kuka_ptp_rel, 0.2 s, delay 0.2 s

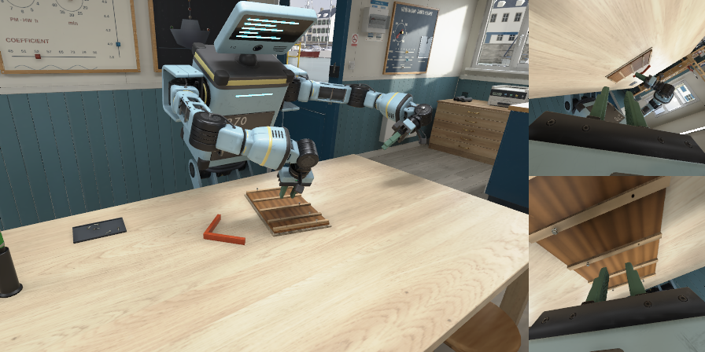R joints 105 15 -99 81 -70 85 85, 425 -25 833, -47 8 -88, -34 -94 9, 30. L joints 104 69 -86 61 -38 102 25, 466 456 959, -17 -81 -56, 58 -54 60, 28. Torso joints 416. Base. Camera 1239 -709 1321, -76 54 -37, 57 82 3

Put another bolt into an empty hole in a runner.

R: PTP_REL {A1 1.26, A2 5.82, A3 -2.11, A4 6.80, A5 -0.99, A6 -0.17, A7 8.49}
